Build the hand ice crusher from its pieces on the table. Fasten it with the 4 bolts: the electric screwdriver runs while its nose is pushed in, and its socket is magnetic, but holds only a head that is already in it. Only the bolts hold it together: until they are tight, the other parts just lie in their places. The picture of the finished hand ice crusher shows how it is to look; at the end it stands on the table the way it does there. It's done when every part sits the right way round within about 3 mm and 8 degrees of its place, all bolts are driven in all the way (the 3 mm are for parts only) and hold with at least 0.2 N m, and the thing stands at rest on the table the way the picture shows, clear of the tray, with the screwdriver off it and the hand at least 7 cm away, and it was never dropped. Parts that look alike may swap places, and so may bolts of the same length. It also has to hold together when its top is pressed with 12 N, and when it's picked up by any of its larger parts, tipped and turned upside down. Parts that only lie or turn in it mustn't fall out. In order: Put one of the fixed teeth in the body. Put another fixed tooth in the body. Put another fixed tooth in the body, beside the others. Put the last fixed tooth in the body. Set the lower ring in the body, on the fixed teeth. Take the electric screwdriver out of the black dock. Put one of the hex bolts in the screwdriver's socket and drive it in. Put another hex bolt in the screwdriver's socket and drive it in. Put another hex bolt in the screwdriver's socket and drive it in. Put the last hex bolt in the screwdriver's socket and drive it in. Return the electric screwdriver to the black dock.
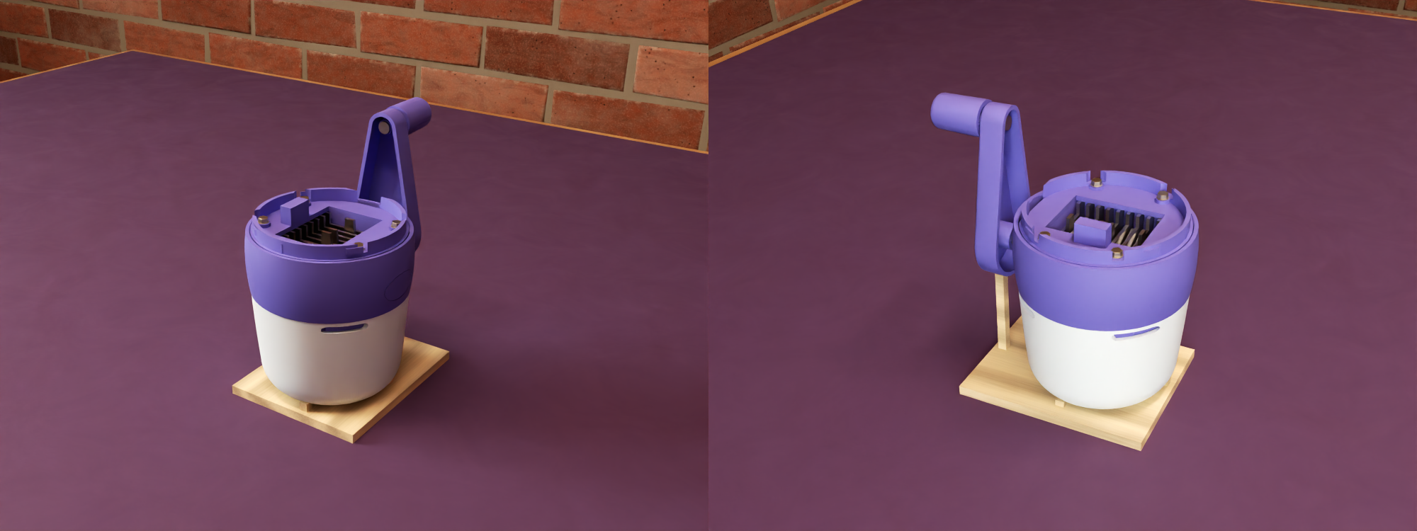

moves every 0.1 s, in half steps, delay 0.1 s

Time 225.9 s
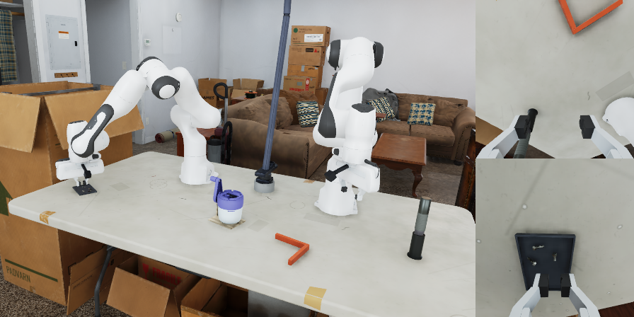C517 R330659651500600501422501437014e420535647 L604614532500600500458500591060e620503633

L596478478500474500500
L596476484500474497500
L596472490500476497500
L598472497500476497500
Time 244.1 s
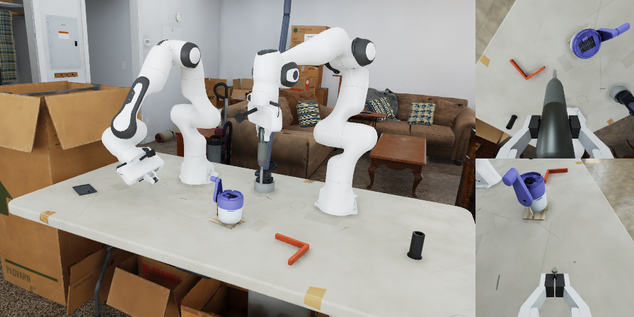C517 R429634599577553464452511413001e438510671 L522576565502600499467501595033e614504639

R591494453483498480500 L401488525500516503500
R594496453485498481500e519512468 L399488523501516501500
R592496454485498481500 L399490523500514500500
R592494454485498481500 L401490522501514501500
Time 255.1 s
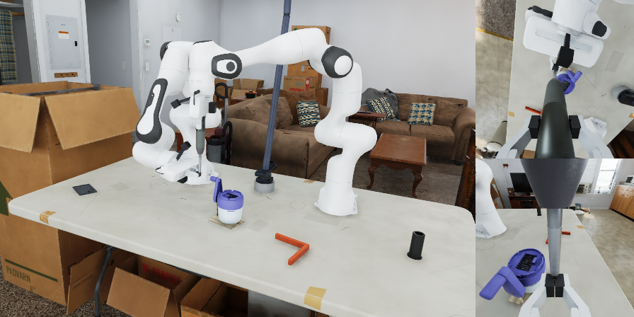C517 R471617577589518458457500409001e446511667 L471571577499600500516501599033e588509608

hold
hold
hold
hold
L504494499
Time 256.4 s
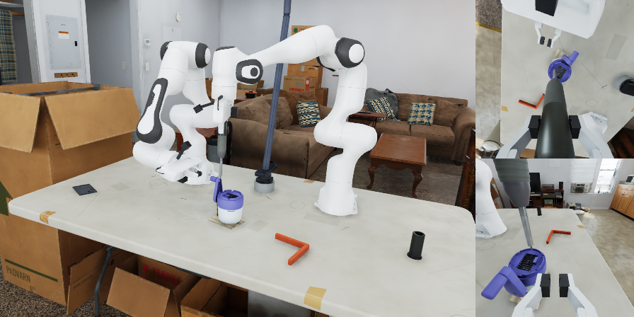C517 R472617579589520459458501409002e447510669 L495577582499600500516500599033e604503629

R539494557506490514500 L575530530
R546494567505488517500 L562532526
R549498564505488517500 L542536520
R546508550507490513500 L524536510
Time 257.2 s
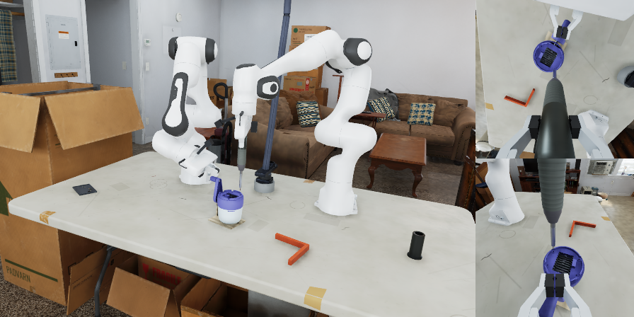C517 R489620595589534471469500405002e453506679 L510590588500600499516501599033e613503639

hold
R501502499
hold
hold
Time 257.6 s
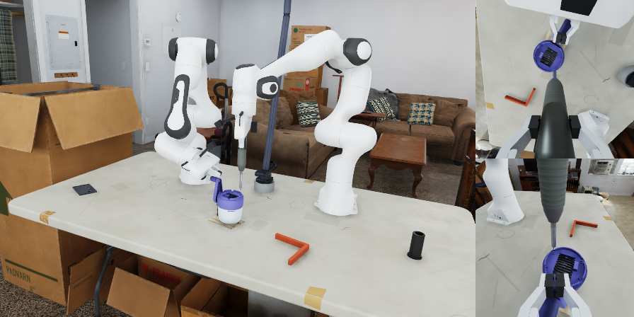C517 R490621594589535471469500405002e453506678 L510590588500600499516501599033e613503639

hold
hold
hold
hold
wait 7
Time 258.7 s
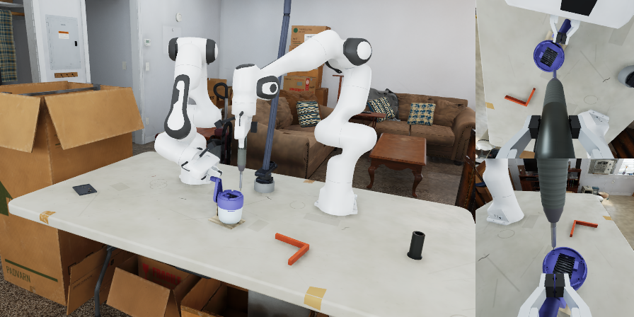C517 R490621594589535471469500405002e453506678 L510590588500600499516501599033e613503639

hold
hold
hold
hold
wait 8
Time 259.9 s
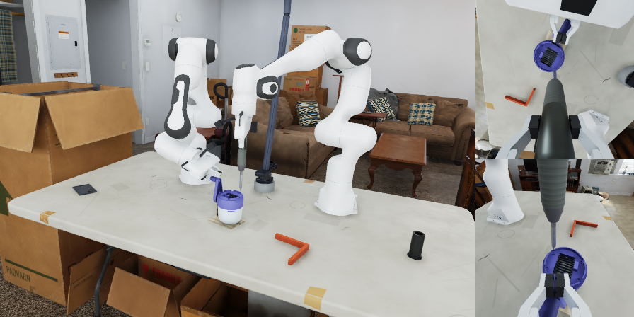C517 R490621594589535471469500405002e453506678 L510590588500600499516501599033e613503639

hold
hold
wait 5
L500500500
L499506501
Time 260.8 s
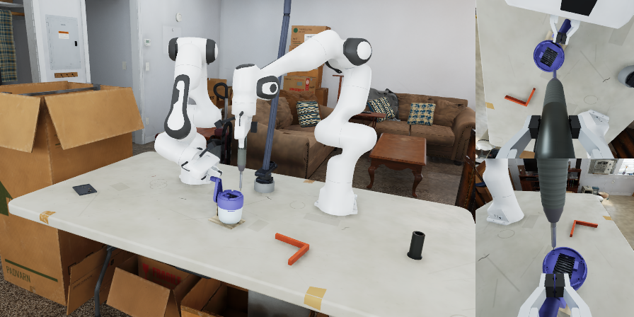C517 R490621594589535471469500405002e453506678 L510590588500600499516501599033e613503639

L499512501
L499512501
L500508500
L500504500
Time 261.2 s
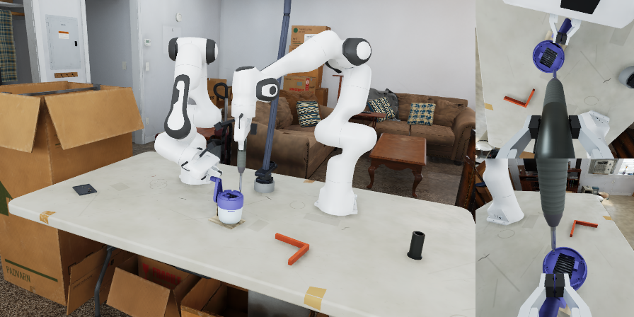C517 R490621594589535471469500405002e453506678 L510592588500600499516501599033e612503638

hold
hold
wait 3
L500500500
L500502500
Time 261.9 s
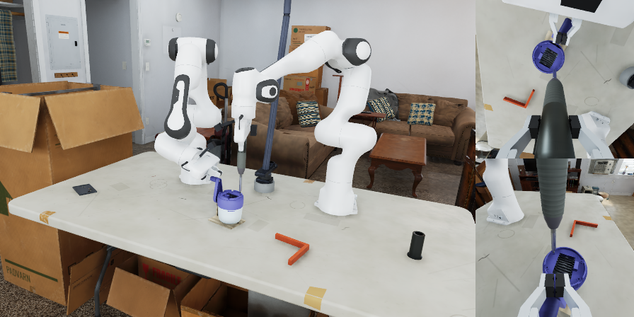C517 R490621594589535471469500405002e453506678 L510593588500600499516501599033e612503638

L500504500
L500504500
hold
L500500500
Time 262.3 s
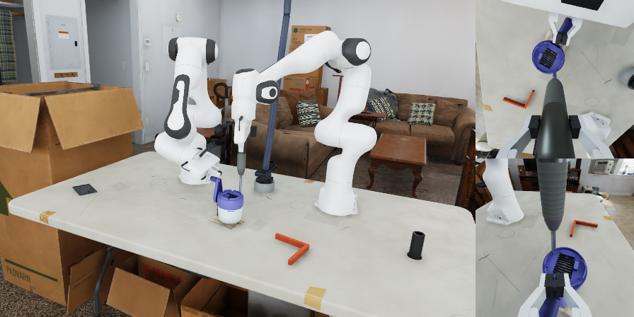C517 R490621594589535471469500405002e453506678 L510594588500600499516501599033e612503637

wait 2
Le503498492
R500502500 L500502500
R500510500 L500510500
R500514500 L500518500
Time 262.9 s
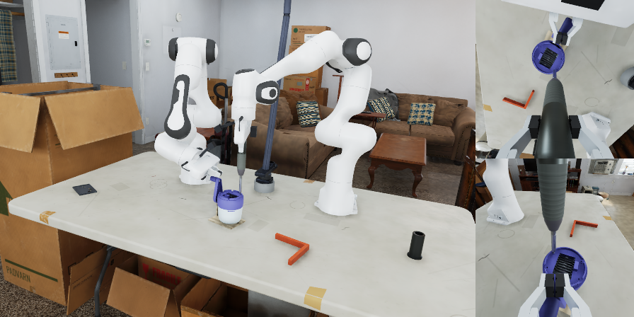C517 R490622594589535471469500405002e453506677 L510595588500600499516501599033e612503636

R500516500 L500520500
R500514500 L500518500
R500512503 L501512501
R500510503
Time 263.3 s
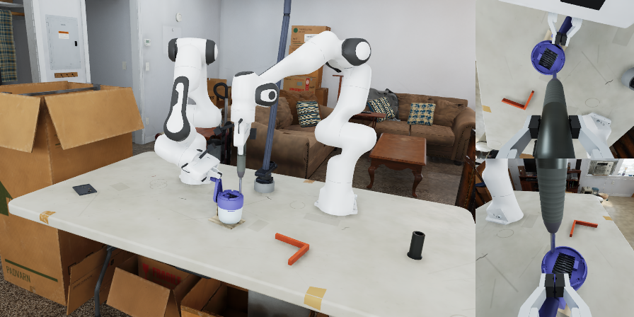C517 R490623594589534470469500405002e453507676 L509596588501600499516500599033e611503635

hold
hold
hold
R500508503
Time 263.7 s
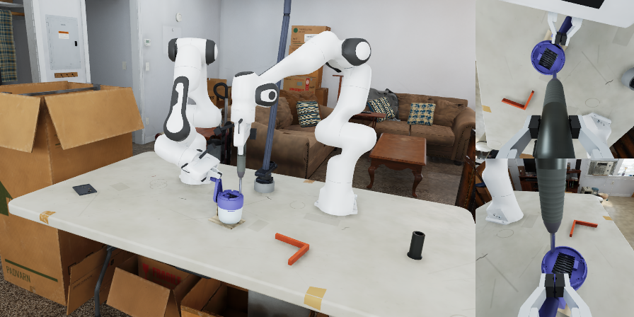C517 R490623594589534470469500405002e453507676 L510596588501600499516501599033e611503635

hold
R500510503 L500512500
hold
hold
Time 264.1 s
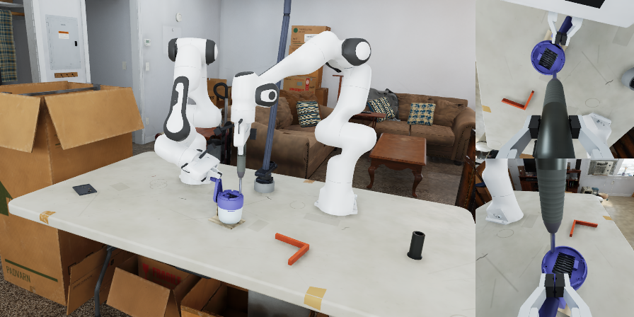C517 R490623594589534470469500405002e453507676 L509597588501600499516500599033e611503635

hold
hold
L501512501
hold
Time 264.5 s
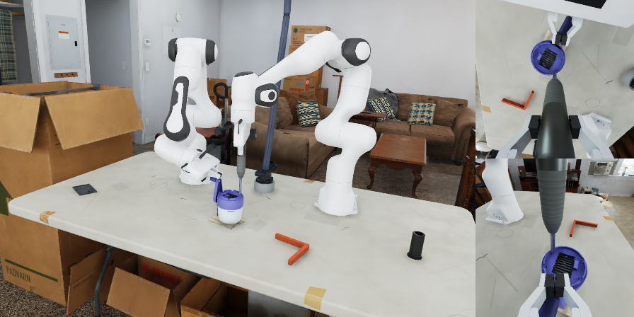C517 R490623594589534470469500405002e453507676 L509597588501600499516500599033e611503635

hold
hold
R500508503
hold
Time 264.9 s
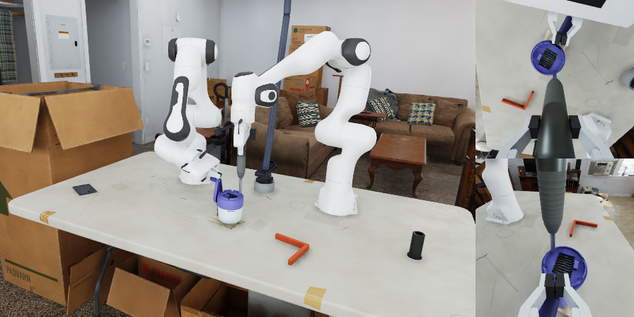C517 R490623594589534470469500405002e453507676 L509597588501600499516501599033e611503635

R501510501 L501512501
hold
hold
hold
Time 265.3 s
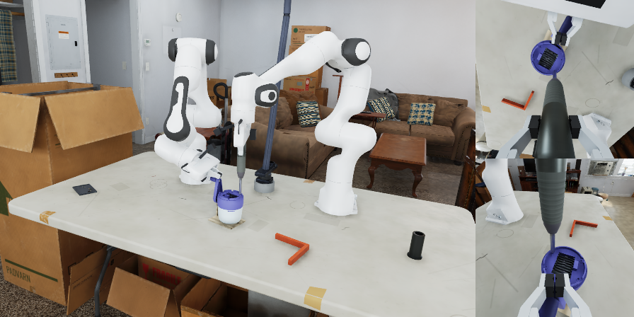C517 R490623594589534470469500405002e453507676 L509597588501600499516501599033e611503635

hold
L501512501
hold
R500508503
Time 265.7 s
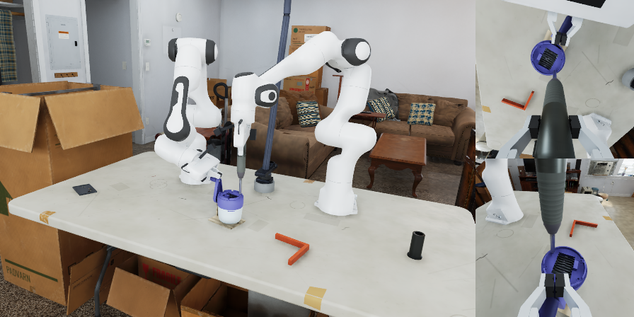C517 R490623594589534470469500405002e453507676 L509597588501600499516501599033e611503635

L501512499
R500510503
L501512501
L501512501
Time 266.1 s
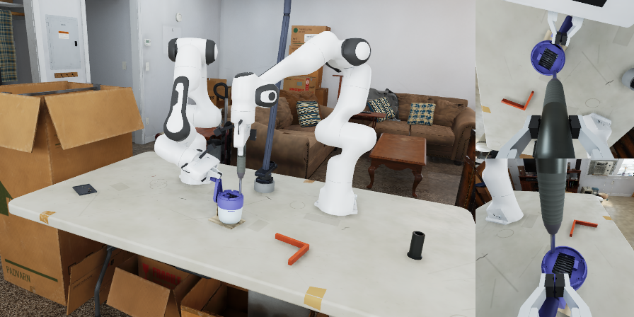C517 R490623594589534470469500405002e453507676 L510597588501600499516500599033e611503635

hold
hold
hold
hold
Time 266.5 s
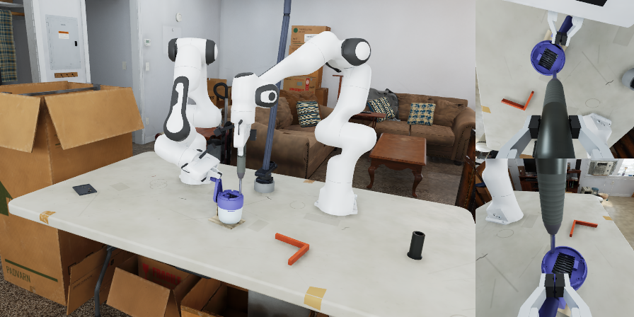C517 R490623594589534470469500405002e453507676 L510597588501600499516500599033e611503635

L501512501
hold
hold
hold
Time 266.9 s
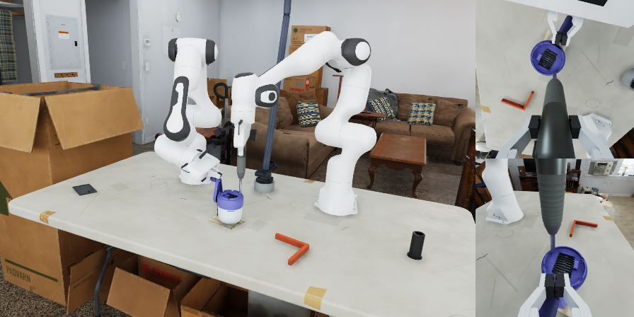C517 R490623594589534470469500405002e453507676 L510597588501600499515501599033e611503635

hold
hold
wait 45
L501508501
L501498501
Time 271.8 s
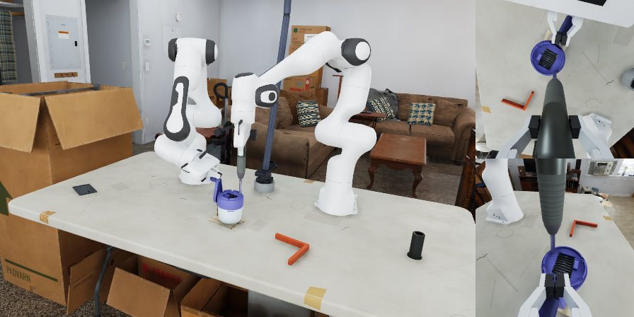C517 R490623594589534470469500405002e453507676 L510597588501600499516501599033e611503635

L501486501
L501476501
L500464500
L499450499
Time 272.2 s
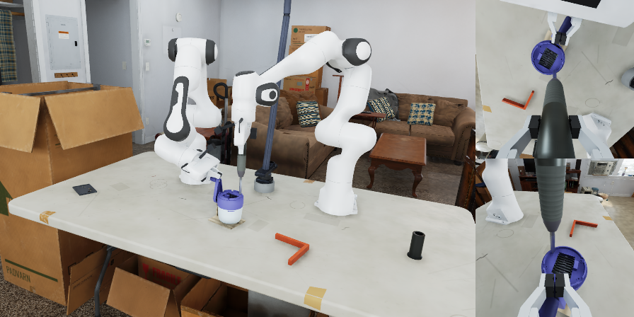C517 R490623594589534470469500405002e453507676 L510594589500600499516501599033e613503637

R500506503 L499446499
R499492504 L500452500
R491478506 L500466500
R474466508 L500482500
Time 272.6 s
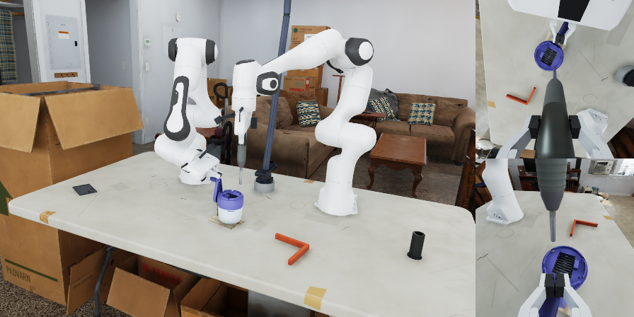C517 R490622594589534471469500405002e453506678 L510584589500600499516501599033e615503639

R453466515504502501512
R432474522513506502500
R416486529524508502500
R408500534535514502500
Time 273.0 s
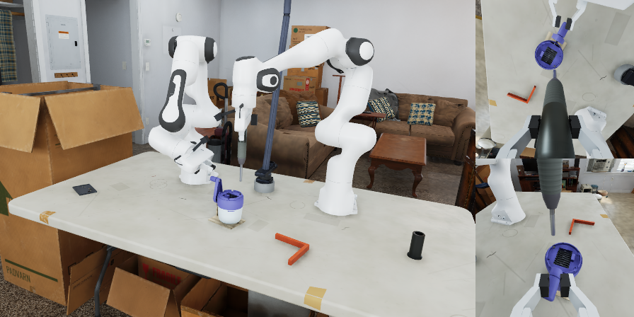C517 R478616598588537470466506406014e451504688 L510583589500600499516501599033e615503639

R406512539544518505500
R409520539547520505500
R408520537547522505500
R409520539547524508500
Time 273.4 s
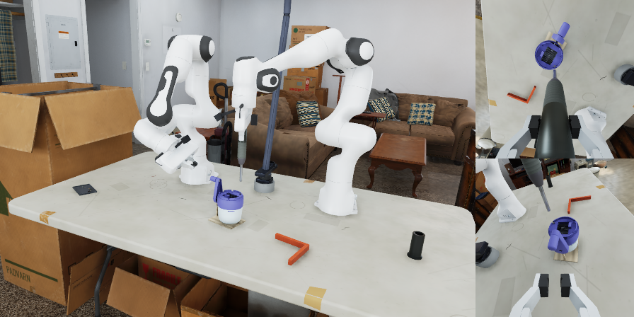C517 R459618606583548472453533418014e449503693 L510583589500600499516501599033e615503639

R408518540547524508500
R409520539544526507500
R408520537544528507500
R408520537544528507500
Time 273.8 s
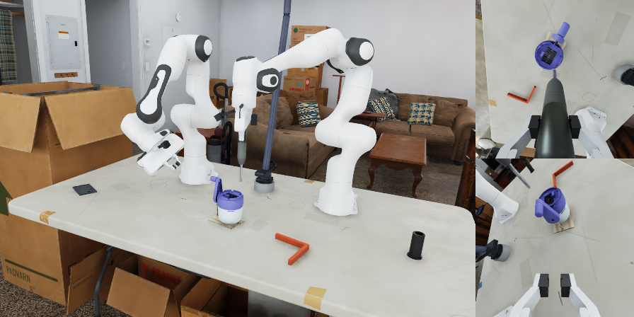C517 R438622616575561475436556447014e447503695 L510583589500600499516501599033e615503639

R406520539541530507500
R406520539540532509500
R406520539540534509500
R406520539538534510500
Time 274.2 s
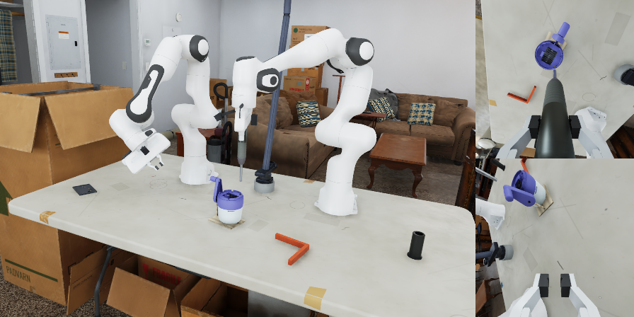C517 R421626623567571477426563476014e444503695 L510583589500600499516501599033e615503639

R406520539538536510500
R408518540535536510500
R408520540534538512500
R408520540534538512500
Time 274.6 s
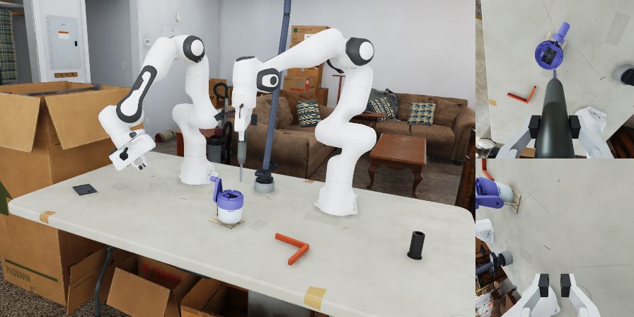C517 R401630632557580481421559513014e440504692 L510583589500600499516501599033e615503639

R406520539531540512500
R403518539530542513500
R405518537530542513500
R405518537527542513500
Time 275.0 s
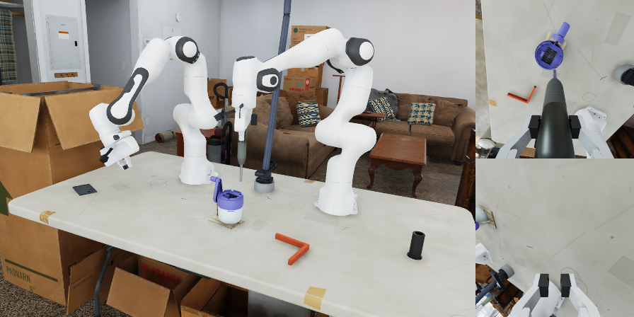C517 R379634641543589485427544553014e434506689 L510583589500600499516501599033e615503639

R403518536524544513500
R402518537524544513500
R405520537522544514500
R406520539521546516500
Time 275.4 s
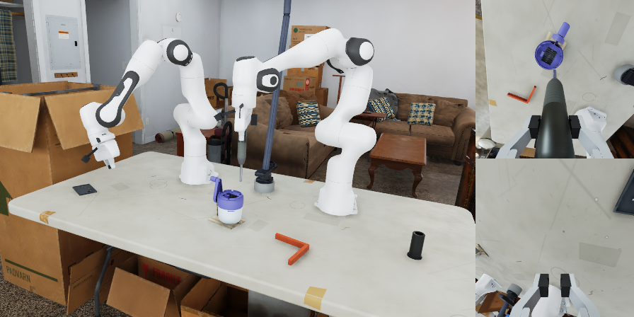C517 R362637648533594489443529577014e427509683 L510583589500600499516501599033e615503639

R406520539520546517500
R406524539518548519500
R412532536515550519500
R420548533515552519500
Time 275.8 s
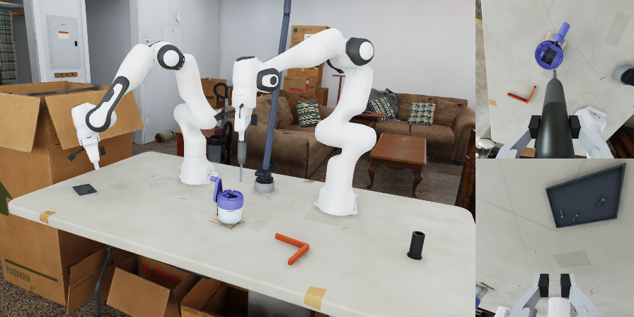C517 R343641656519598493471512595014e419514677 L510583589500600499516501599033e615503639

R433562526514552520500
R455568519511546520500
R470562512507536516500
R484548507506524511500
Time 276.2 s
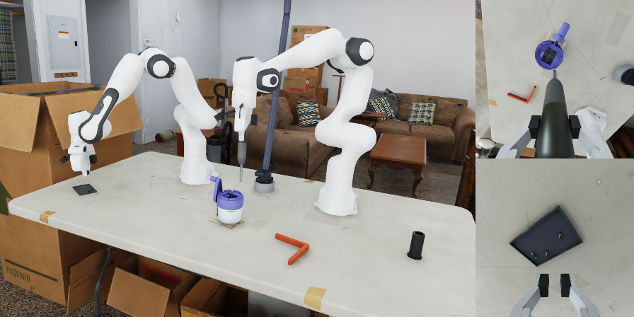C517 R331653661505600498505502600014e411523668 L510583589500600499516501599033e615503639

R493532504503516509500
R497516500
hold
hold
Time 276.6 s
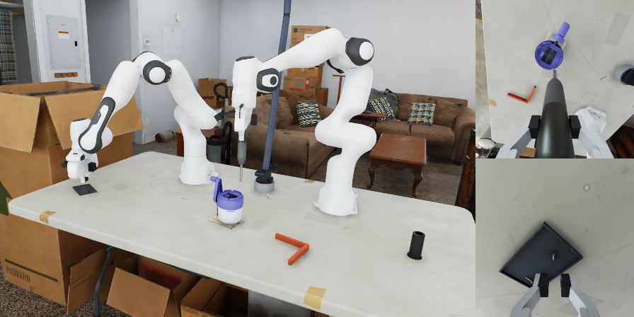C517 R329659662501600499515501599014e409526666 L510583589500600499516501599033e615503639

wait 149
R500500500500500500496
R500508500
R500518500500498500500
R500524500
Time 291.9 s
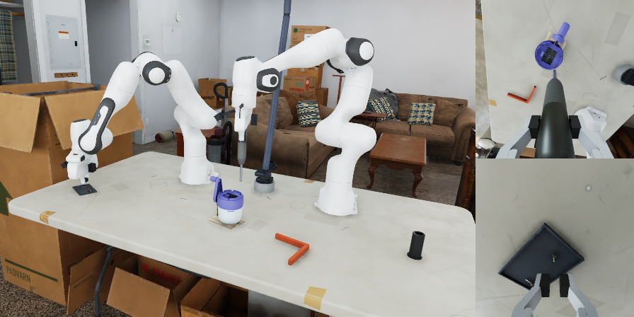C517 R329661662501600499514501599010e408527665 L510583589500600499516501599033e615503639

R499522499500498500500
R499518499
R501518501
R500510500
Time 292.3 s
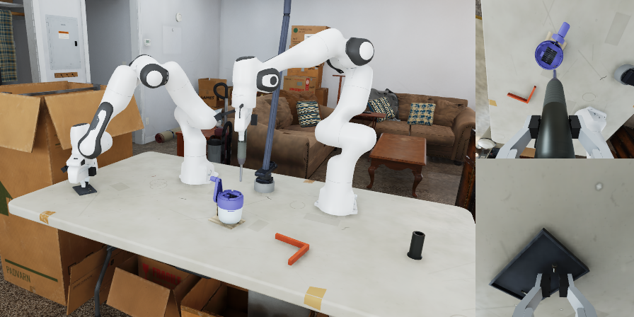C517 R329666662501600499514500599010e406530664 L510583589500600499516501599033e615503639

hold
hold
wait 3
R500502500
R500504500
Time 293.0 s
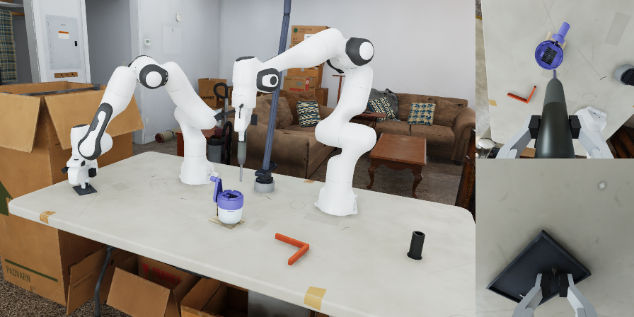C517 R329666662501600499514501599010e406530664 L510583589500600499516501599033e615503639

R500506500500500500490
hold
hold
hold
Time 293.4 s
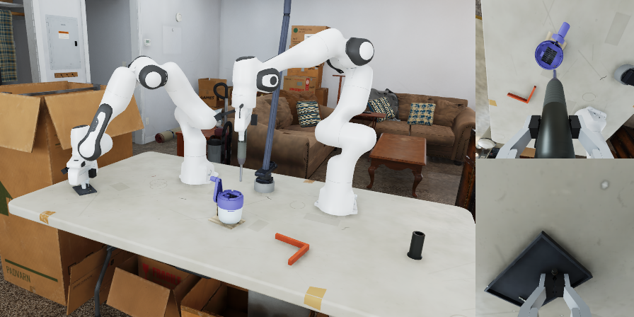C517 R329666662501600499514501599001e405531664 L510583589500600499516501599033e615503639

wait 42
R500492500
R501476501500498500500
R504454499497490497500
R507432496496478490500
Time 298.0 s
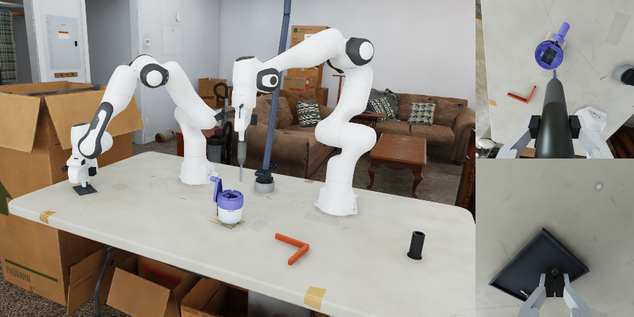C517 R330662662501600499510501599001e408527666 L510583589500600499516501599033e615503639

R514414492490466484500
R527406488486456480500
R544416479485450479500
R565436464482446479500
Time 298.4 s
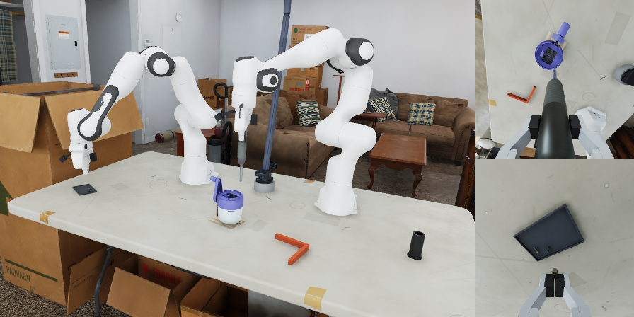C517 R335644659514599492481510598001e416516676 L510583589500600499516501599033e615503639

R582460453479448479500
R591478447478452480500 L500498500
R592490446476454481500
R592494446476456484500
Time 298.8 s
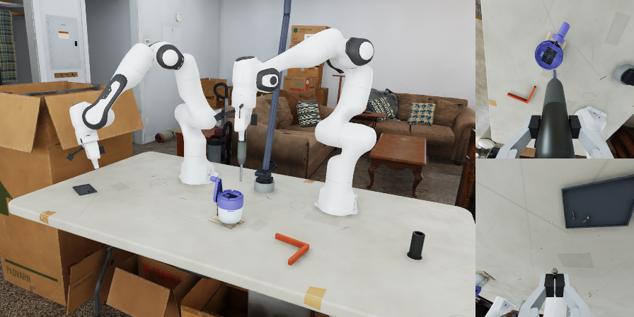C517 R353638648531594485450529582001e423511682 L510583589500600499516501599033e615503639

R592496446475458486500
R592496446472460486500
R592496446470460487500
R592496446469460488500
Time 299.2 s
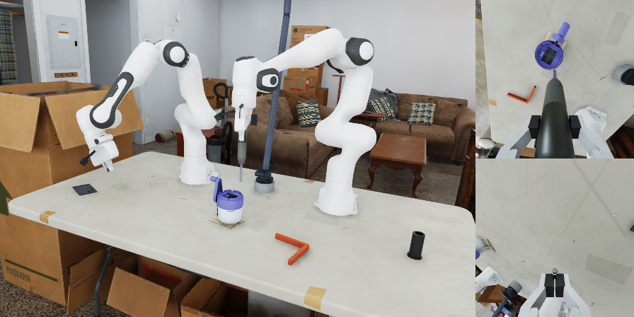C517 R372637637545587479432548556001e427509683 L510583589500600499516501599033e615503639

R592496446469462488500
R591496447466464488500
R591496447465464490500
R592496446463464491500
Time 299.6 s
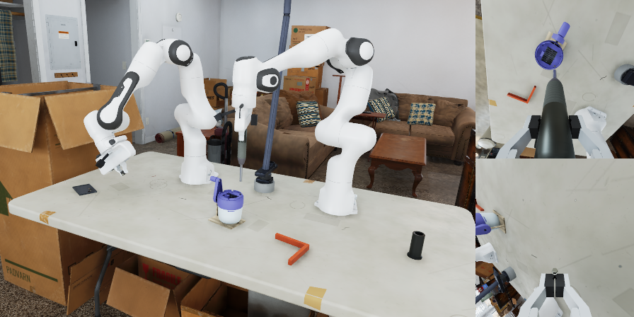C517 R391636626557577473425563522001e431508682 L510583589500600499516501599033e615503639

R592494446462466493500
R592494446462468493500
R591494447460470491500
R590494446459472493500
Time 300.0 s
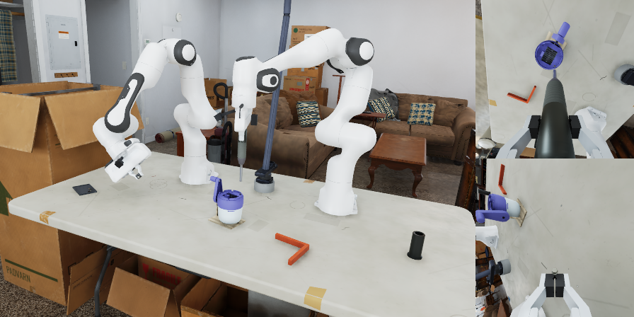C517 R410635614568566469428567485001e433508680 L510583589500600499516501599033e615503639

R591494447458474494500
R592494446456474495500
R594496447455476494500 L494496497
R591496447455476494500 L480492494500496500500
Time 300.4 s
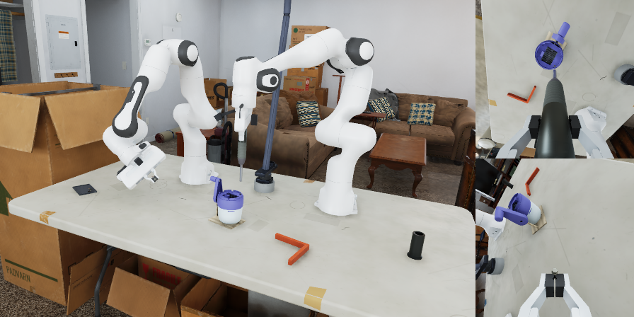C517 R429634603577553464436559451001e435509676 L509583588500600499516501599033e615503638

R591494447455478494500 L463486488500494500500
R592494446453480495500 L442480484500490500500
R592494446452484497500 L427474480501488501500
R591496447452484497500 L415472477501486501500
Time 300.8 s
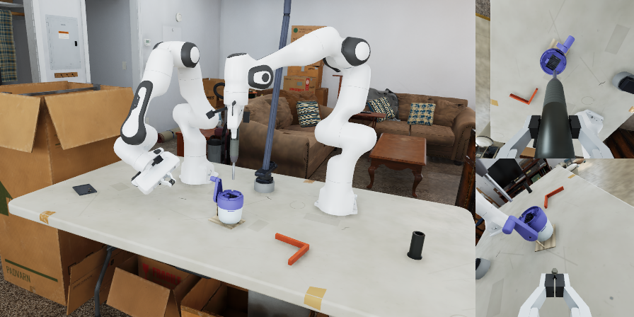C517 R448632591584539461447539425001e435512669 L498579585501600499509501600033e607503630

R590494446452486497500 L413470474501486501500
R588496447452488497500 L413472474500486500500
R581490451456490498500 L418474474499486501500
R567482462465494498500 L428478481501488501500
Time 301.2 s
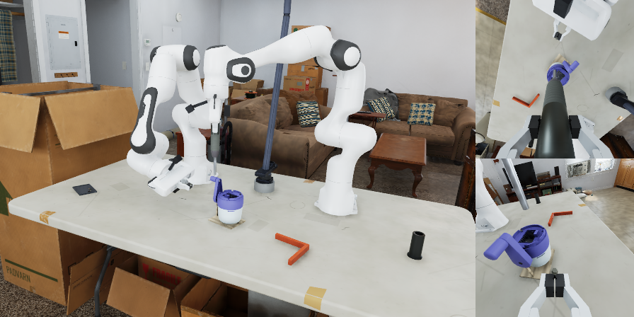C517 R466631581588524459456511411001e436516661 L480574580501600499498501600033e594506615

R546472472475496497500 L442482484501492501500
R523470486 L459488490501494501500
R509474494496500499500 L475492494499496501500
R501484499 L489494497
